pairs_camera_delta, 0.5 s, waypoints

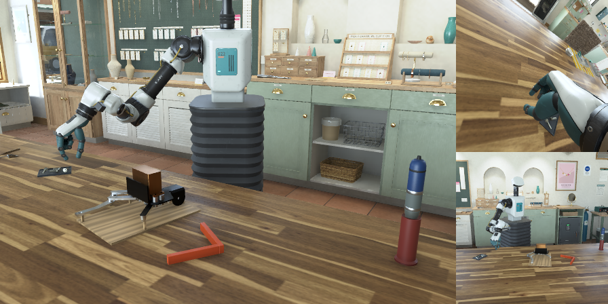R -526 12 1356, 0 96 26, -84 15 -53, 13, tips 15 27 124, 15 66 126, 6 43 74, -10 40 66, -21 39 59. Base. Camera 474, 0 -96 -27

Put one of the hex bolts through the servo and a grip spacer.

position x=+0 y=+0 z=+0 grip=-1 thumb thumb_x=+0 thumb_y=+0 thumb_z=+0 index index_x=+0 index_y=+0 index_z=+0 middle middle_x=+0 middle_y=+0 middle_z=+0 ring ring_x=+0 ring_y=+0 ring_z=+0 little little_x=+0 little_y=+0 little_z=+0 | base forward=+4 left=-19 turn_left=-12.9
